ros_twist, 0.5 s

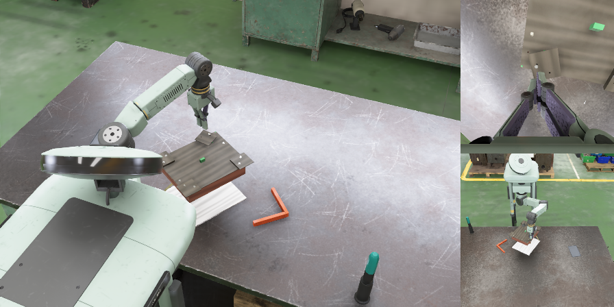R 810 98 238, 2 -1 -100, -94 34 -2, 0. Base. Camera -470 -560 1448, 67 29 -69, 39 -92 -1

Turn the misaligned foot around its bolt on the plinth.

twist: {linear: {x: 0.012, y: 0.009, z: -0.006}, angular: {x: -0.01, y: 0.01, z: -1.88}}
gripper: {position: 0.000}
cmd_vel: {linear: {x: 0.000, y: 0.000}, angular: {z: 0.000}}
